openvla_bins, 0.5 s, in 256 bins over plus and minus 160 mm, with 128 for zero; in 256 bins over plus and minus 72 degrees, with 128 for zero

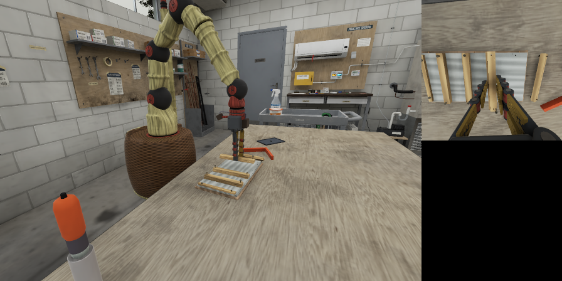R 115 64 829, 4 95 30, 46 -28 84, 21. Base. Camera 1141, -3 -95 -29

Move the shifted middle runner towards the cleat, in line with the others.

128 141 130 128 131 129 31 128 128 128
